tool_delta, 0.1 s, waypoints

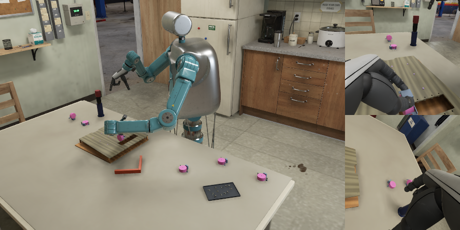R -361 655 1798, 0 100 0, -100 0 -9, 72, tips 15 -12 123, 15 105 124, 6 44 74. L -321 795 1460, 39 73 56, 80 3 -60, 4, tips 15 -34 124, 15 -61 125, 7 -45 63. Base. Camera 899, -1 43 90, 100 3 0

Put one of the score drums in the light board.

R500501500t500500500i500500501m500500500 L491501509500500500496t501494498i501505498m500500501 B500500500
